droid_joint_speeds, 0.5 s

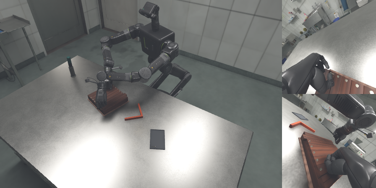R joints 82 24 -88 92 46 -32 36, 572 75 36, 22 28 -93, 60 71 36, 0, tips 34 68 98, 21 43 63, 5 40 64, -10 38 59, -22 37 55. L joints 83 12 -58 47 23 -91 77, 720 223 62, 0 0 -100, -61 -79 0, 6, tips 18 -32 107, 18 -62 108, 6 -43 73, -10 -40 63, -21 -39 58. Torso joints 187. Base. Camera 1042 1152 1059, -43 -59 -68, -81 59 1

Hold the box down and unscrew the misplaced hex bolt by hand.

[0.00, 0.00, 0.00, 0.00, 0.00, 0.00, 0.00, 1.00, 0.000, 0.000, 0.000, 0.000, 0.000, 0.000, 0.000, 0.000, 0.000, 0.000, 0.000, 0.000, 0.000, 0.000, 0.000, -0.12, 0.38, 0.03, 0.45, 0.47, 0.57, -1.09, 0.93, 0.000, 0.000, 0.000, 0.000, 0.000, 0.000, 0.000, 0.000, 0.000, 0.000, 0.000, 0.005, 0.000, 0.000, 0.000, -0.001, 0.000, 0.000, 0.000]
